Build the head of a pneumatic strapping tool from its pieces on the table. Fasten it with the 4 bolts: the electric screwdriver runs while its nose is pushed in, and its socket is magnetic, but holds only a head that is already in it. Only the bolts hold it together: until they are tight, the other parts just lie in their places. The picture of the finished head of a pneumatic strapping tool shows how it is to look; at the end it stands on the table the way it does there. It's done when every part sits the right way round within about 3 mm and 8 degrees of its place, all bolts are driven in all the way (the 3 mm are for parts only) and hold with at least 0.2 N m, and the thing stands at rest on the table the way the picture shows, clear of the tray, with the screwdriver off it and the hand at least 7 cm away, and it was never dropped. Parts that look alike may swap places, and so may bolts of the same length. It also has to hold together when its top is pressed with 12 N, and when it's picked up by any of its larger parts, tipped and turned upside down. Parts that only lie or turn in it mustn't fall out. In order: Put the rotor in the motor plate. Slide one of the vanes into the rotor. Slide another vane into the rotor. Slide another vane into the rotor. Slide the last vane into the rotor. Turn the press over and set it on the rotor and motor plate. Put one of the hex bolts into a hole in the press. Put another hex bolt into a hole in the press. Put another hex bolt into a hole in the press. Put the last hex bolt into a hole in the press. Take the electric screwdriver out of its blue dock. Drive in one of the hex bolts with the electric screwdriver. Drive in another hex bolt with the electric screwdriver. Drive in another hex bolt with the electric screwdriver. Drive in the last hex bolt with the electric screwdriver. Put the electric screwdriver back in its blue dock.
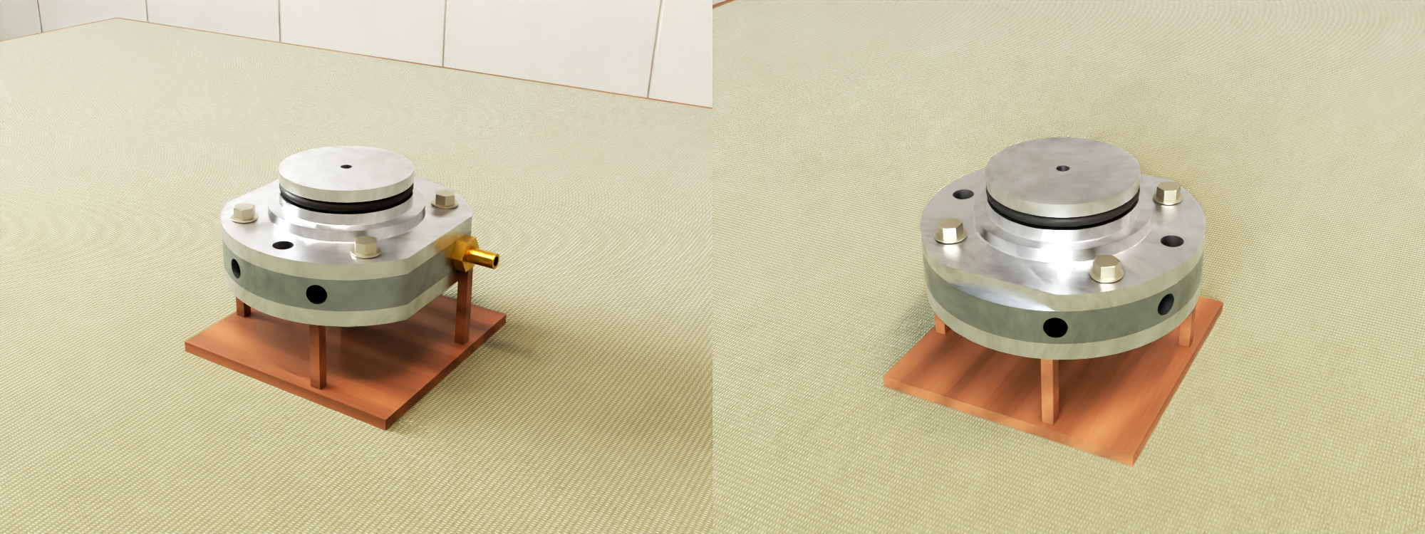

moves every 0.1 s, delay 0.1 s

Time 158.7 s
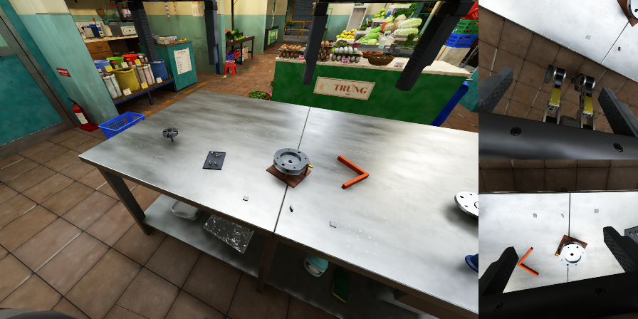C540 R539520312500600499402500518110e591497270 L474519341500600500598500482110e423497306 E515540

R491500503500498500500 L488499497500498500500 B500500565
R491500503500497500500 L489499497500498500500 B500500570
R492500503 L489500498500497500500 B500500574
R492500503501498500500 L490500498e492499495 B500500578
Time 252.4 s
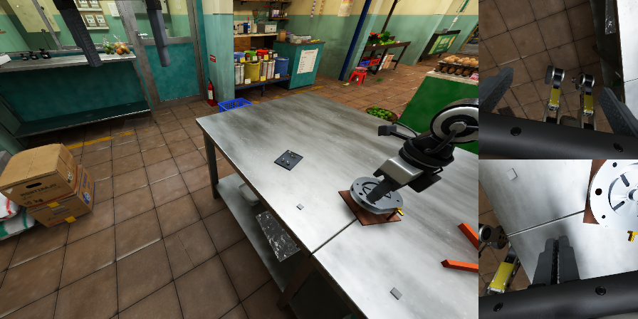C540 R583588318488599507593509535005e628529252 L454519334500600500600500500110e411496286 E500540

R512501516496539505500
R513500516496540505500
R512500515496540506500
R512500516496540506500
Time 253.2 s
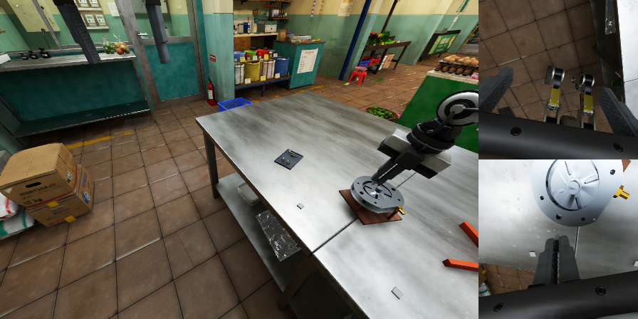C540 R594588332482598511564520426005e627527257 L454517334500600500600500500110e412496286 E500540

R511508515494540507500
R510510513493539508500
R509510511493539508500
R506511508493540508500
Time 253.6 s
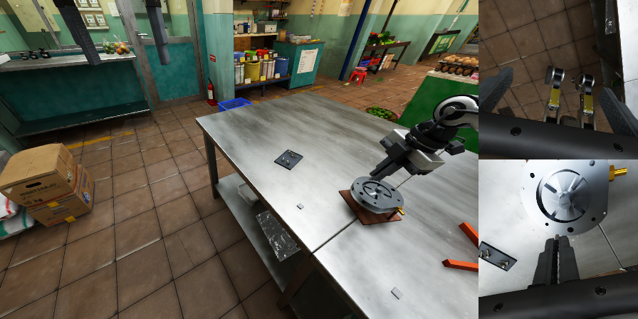C540 R599592339478597514501514401005e625528262 L454518334500600500600500500110e412496286 E500540

R504511506493538507500
R502510503493533507500
R500508501495527506500
R500505500497518504500e500498500
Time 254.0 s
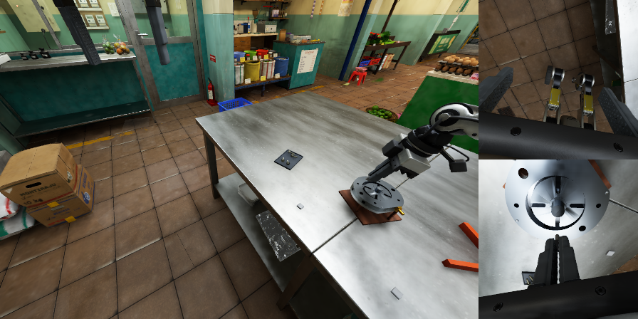C540 R600596341476596516454503411005e625529263 L454518334500600500600500500110e412496286 E500540

R500502500498510502500
hold
R500501500
hold
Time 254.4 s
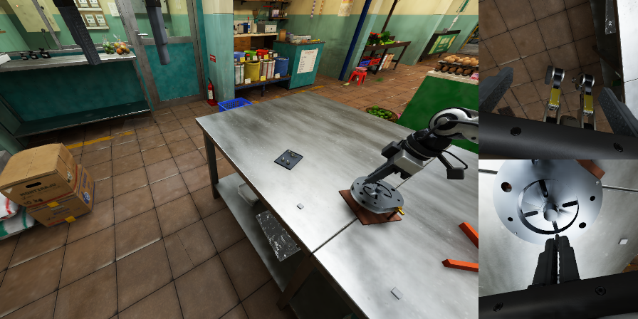C540 R600598341475595517439498421005e625528262 L454518334500600500600500500110e412496286 E500540

hold
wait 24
R500501500
R500503500
R500505500499501499500
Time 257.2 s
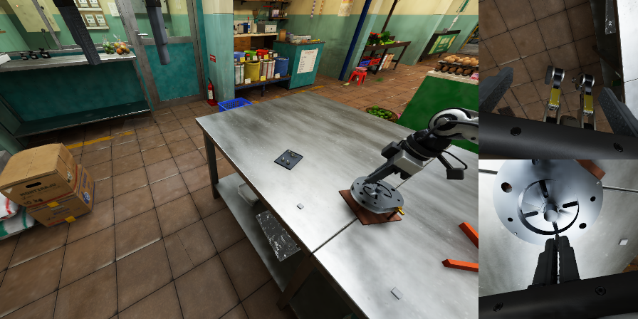C540 R600598341475595517439498421005e625528262 L454518334500600500600500500110e412496286 E500540

R500506500
R499506500500500499500
R500506499
R500506499
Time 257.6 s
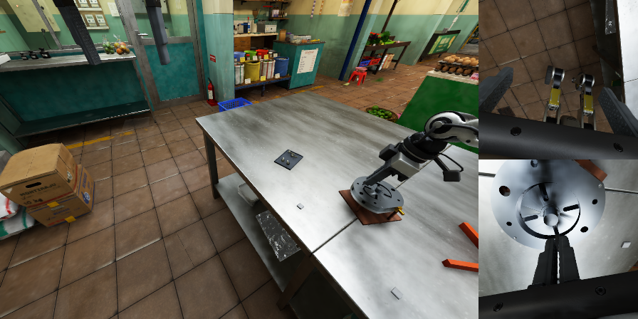C540 R600600341477596516438498421005e624529263 L454518334500600500600500500110e412496286 E500540

R501505499
R501503500
R502502499
R503502499
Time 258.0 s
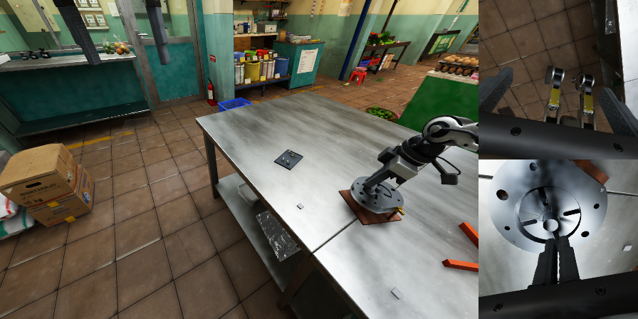C540 R600602341477596516438499421005e624529263 L454518334500600500600500500110e412496286 E500540

R503502499499501499500
R502502499499501498500
R500500499498500497500
R500500499496500494500
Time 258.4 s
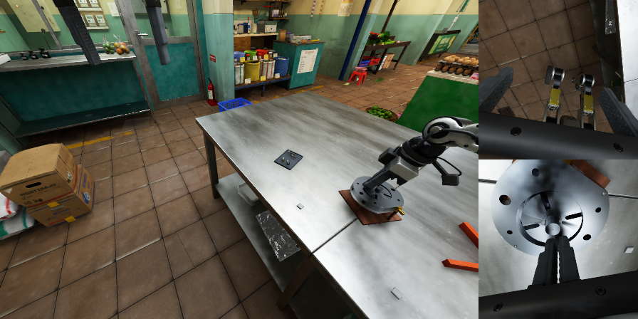C540 R601603340478596516438499422005e624529263 L454518334500600500600500500110e412496286 E500540

R499500501494500492500
R499501501493500491500
R499501501492500491500
R499501500493500491500
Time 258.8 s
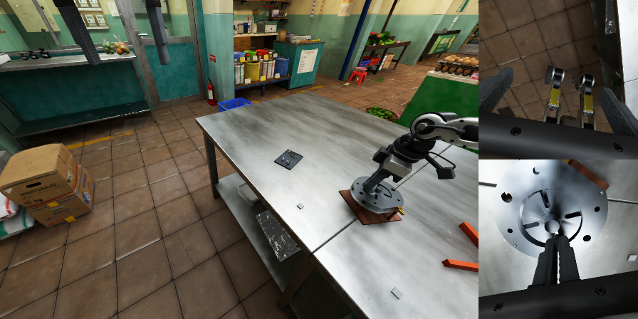C540 R601603340488599508438499422005e622527268 L454518334500600500600500500110e412496286 E500540

R498502500494500492500
R498503500496499494500
R498504500
R499504500
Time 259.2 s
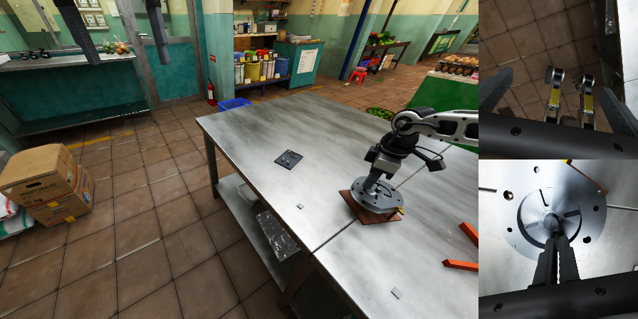C540 R600604341500600499438500421005e617526274 L454518334500600500600500500110e412496286 E500540

R500503500499500500500
hold
hold
hold
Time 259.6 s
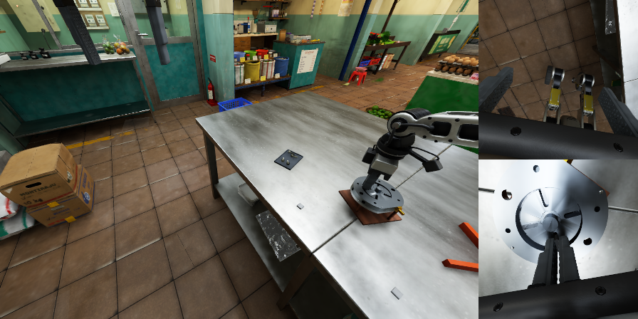C540 R600605341501600498438499421005e617526275 L454518334500600500600500500110e412496286 E500540

hold
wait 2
R500500500500500500514
R500500500500500500508
hold
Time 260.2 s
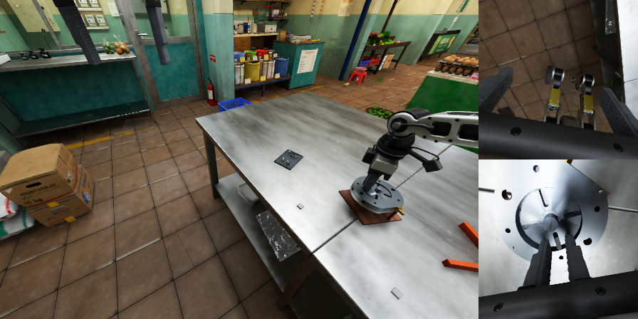C540 R600605341501600498438499421019e617526275 L454518334500600500600500500110e412496286 E500540

hold
hold
R500498500
R500494501
R500490501
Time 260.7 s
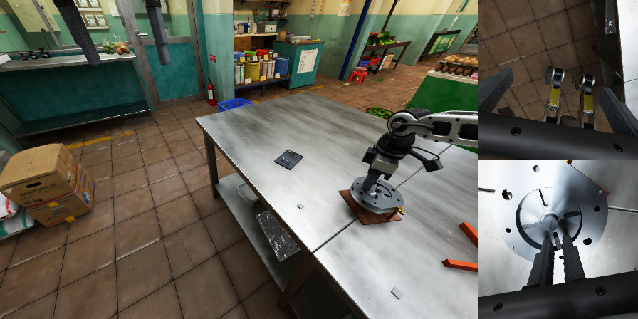C540 R600604341501600498438499421013e617526275 L454518334500600500600500500110e412496286 E500540

R500486500
R500486500
R500489500
R500495500
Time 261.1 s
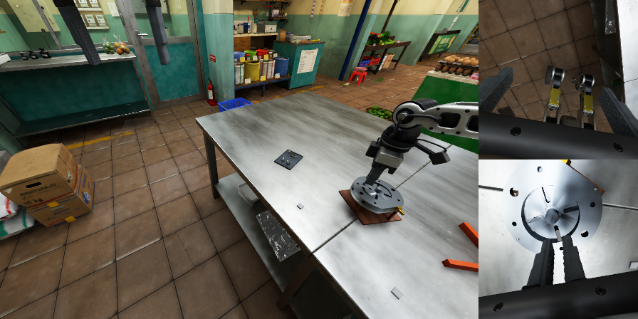C540 R600599341501600498438499421013e617524275 L454518334500600500600500500110e412496286 E500540

R500498500
hold
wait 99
R499499500500499500500
R495497499500497500500
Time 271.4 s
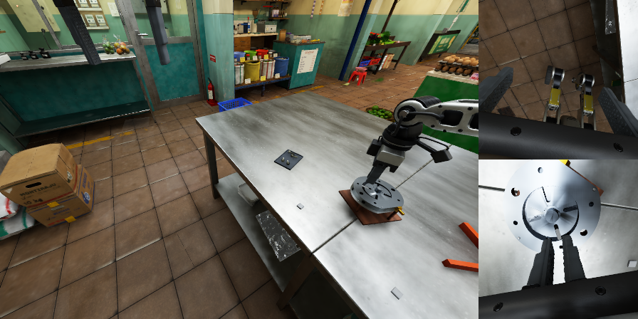C540 R600598341501600498438499421013e617524274 L454518334500600500600500500110e412496286 E500540

R488494498500493501500
R478491496500487501500
R468488494500482500500
R459488493500478500500
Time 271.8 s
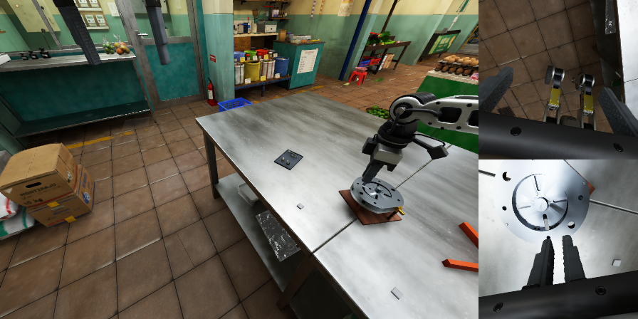C540 R593595340500600498450499413013e617523274 L454518334500600500600500500110e412496286 E500540

R454491492500476501500e492491509
R452496492500474501500
R452502492500474501504
R454509492500474501500
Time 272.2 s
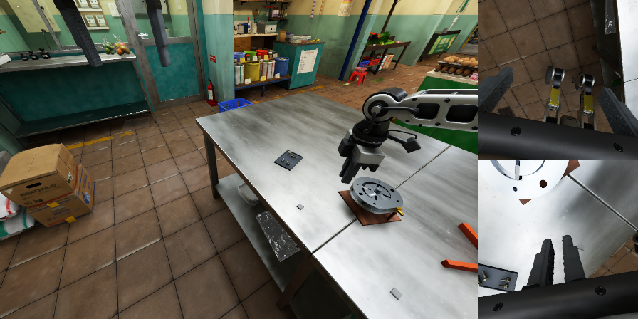C540 R574593336500600499485499401013e614520278 L454519334500600500600500500110e411496286 E500540

R458514492500474501510
R463523493501474501500
R468531495501474501509
R474536496500474500500e483512517
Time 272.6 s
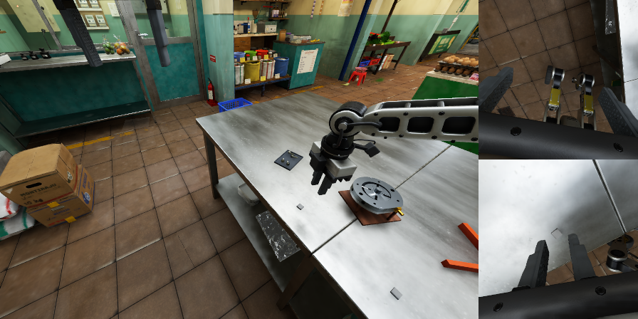C540 R556601333500600500524500403036e608522285 L454519334500600500600500500110e411496286 E500540

R479536497500475500504
R485530498501479501500
R491523498501483501500
R497514499500489500500
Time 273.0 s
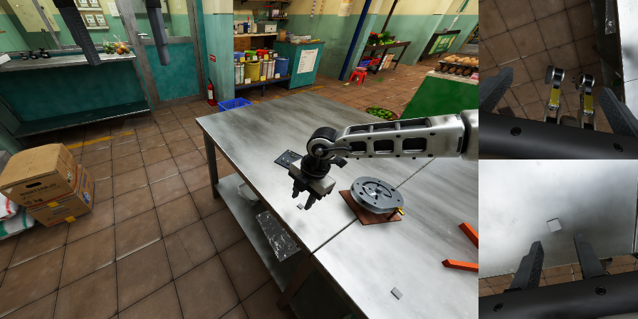C540 R548615331499600500558500419040e600529292 L454518334500600500600500500110e411496286 E500540

R499507500500494500500
R500503500
hold
R500500500500500500500
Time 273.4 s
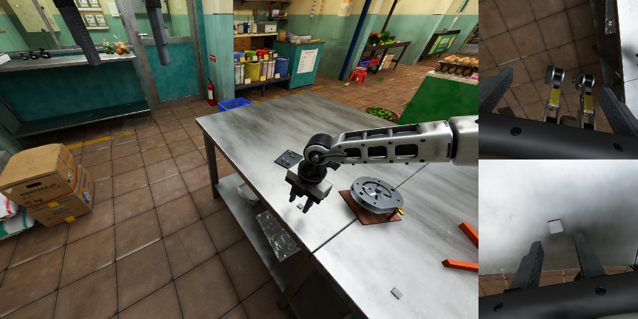C540 R548617331499600500563500422040e600530293 L454518334500600500600500500110e411496286 E500540

hold
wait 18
R500500500500500500503
R501501500
R501502500500500500490
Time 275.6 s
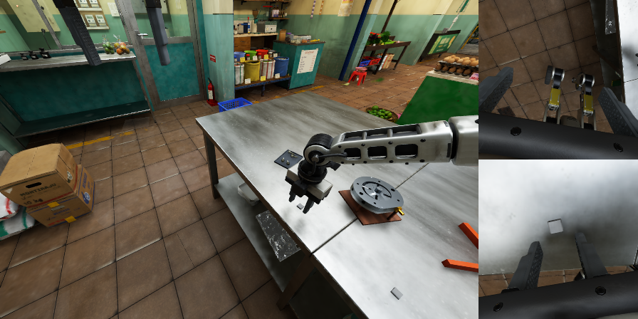C540 R548617331499600500563500422043e600530293 L454518334500600500600500500110e411496286 E500540

R501503501
R501504501500500500496
R501505501
R501505501500500499500
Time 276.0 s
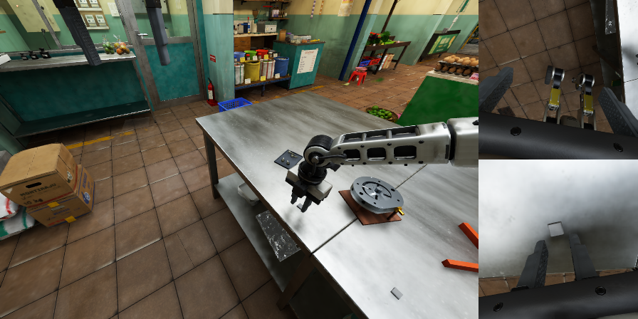C540 R548619332499600500563500422029e600531293 L454518334500600500600500500110e412496286 E500540

R500505501
R500505500
R500505500
R500505500
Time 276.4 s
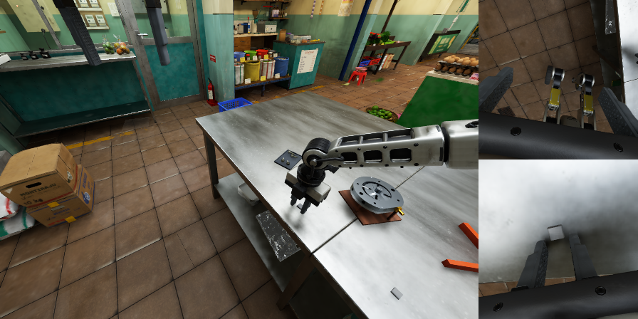C540 R548621332500600500562500422029e599532293 L454518334500600500600500500110e412496286 E500540

R500504500
R500503500
hold
hold
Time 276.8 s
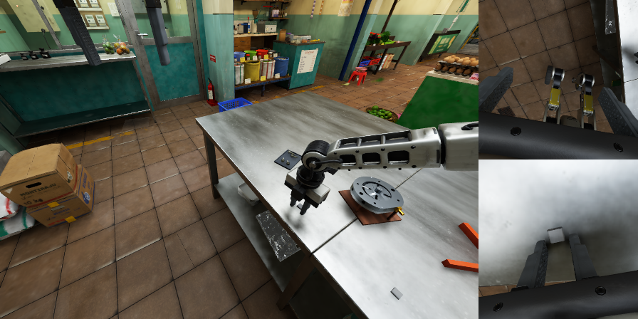C540 R548622332500600500563500422029e599533294 L454518334500600500600500500110e411496286 E500540

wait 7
R500500500500500500495
hold
hold
R500500500500500500495
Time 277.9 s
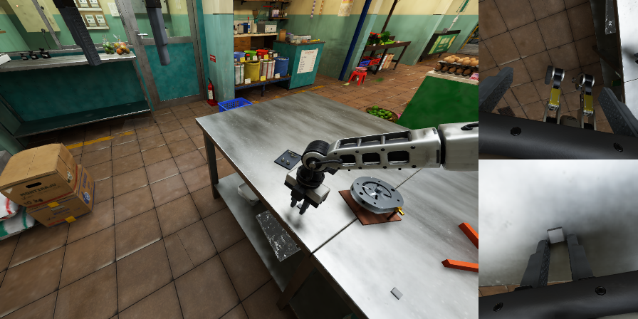C540 R548622332500600500563500422024e599533294 L454518334500600500600500500110e411496286 E500540

hold
R500500500500500500495
hold
hold
hold
R500500500500500500495
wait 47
R500498499
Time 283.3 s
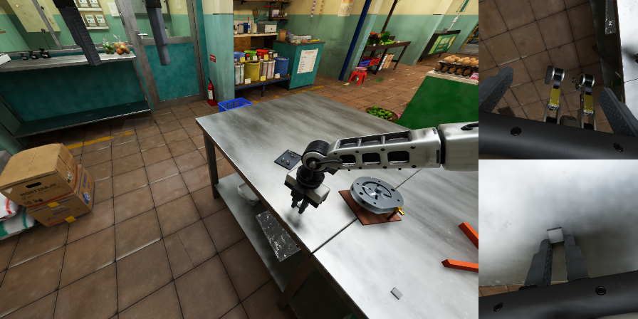C540 R548622332500600500563500422017e599533294 L454518334500600500600500500110e411496286 E500540

R500494499
R500485500
R500476501
R501467502e505481495
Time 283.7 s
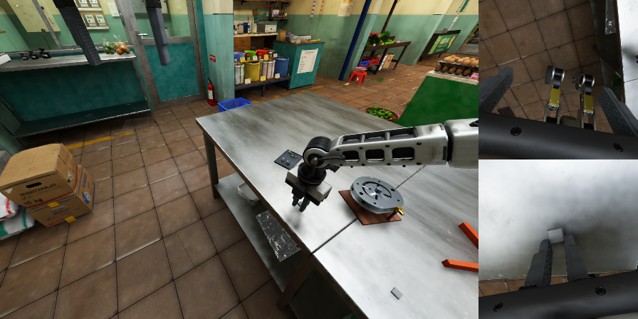C540 R548618332500600500563500422017e599531293 L454518334500600500600500500110e411496286 E500540

R501460501
R500454501
R499451500
R500450500
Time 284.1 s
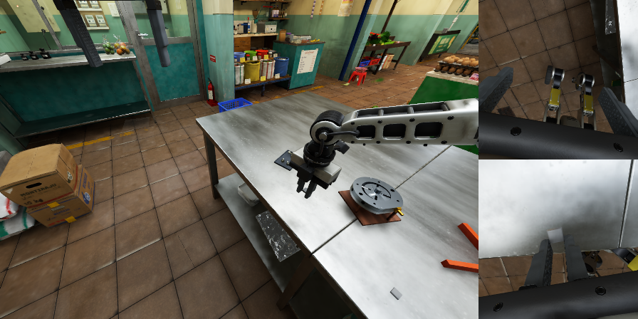C540 R548600332500600500563500422017e602523290 L454519334500600500600500500110e411496286 E500540

R500450499
R500450499
R500449499e499478492
R499450499
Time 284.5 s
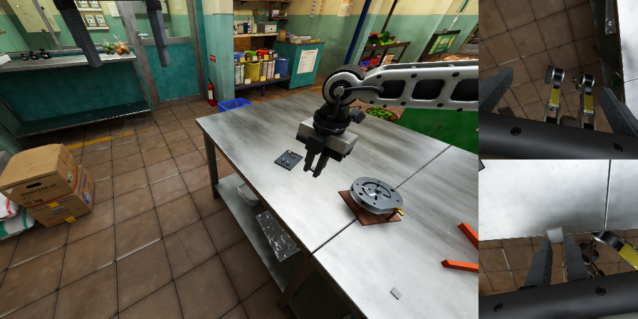C540 R548578332500600500563500422017e604515287 L454519334500600500600500500110e411496286 E500540

R499451499
R499456501
R500464501
R500476501
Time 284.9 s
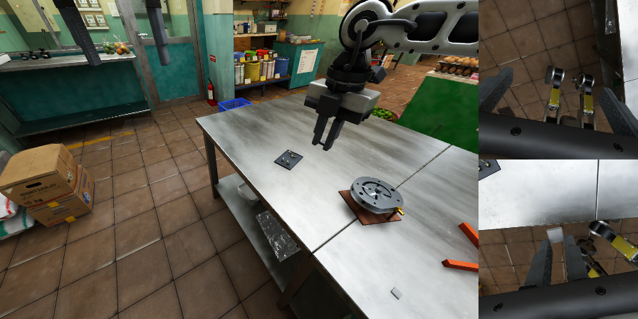C540 R548558332500600500563500422017e602506284 L454518334500600500600500500110e411496286 E500540

R500487500
R500495500
hold
hold
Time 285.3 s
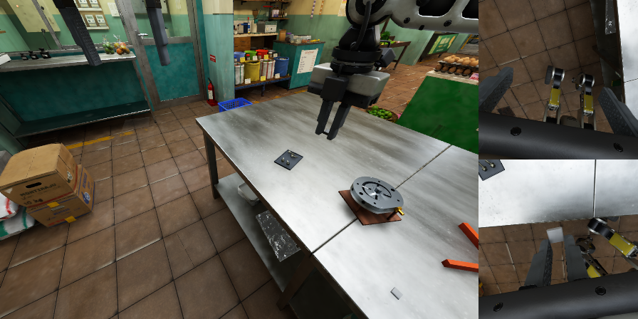C540 R548553332500600500563500422017e601504283 L454518334500600500600500500110e411496286 E500540

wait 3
B500500498
R502500499 L502500501 B500500493
R506500498500501500500 L506500502500501500500 B500500486
R510500496500503501500 L511500504500503500500 B500500479
R513500495500503501500 L513500505500503500500 B500500471
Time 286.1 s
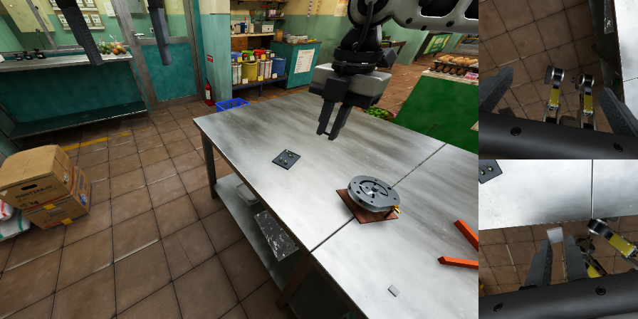C540 R550553331500600500562500421017e604504281 L456518335500600500600500499110e414496288 E500540

R513500494500503500500 L514500505500503500500 B500500464
R513500494500503499500 L514500504500504500500 B500500457
R512500494500503500500e508498491 L513500504500503500500 B500500451
R511499494499503500500 L513500504500503500500 B500500445
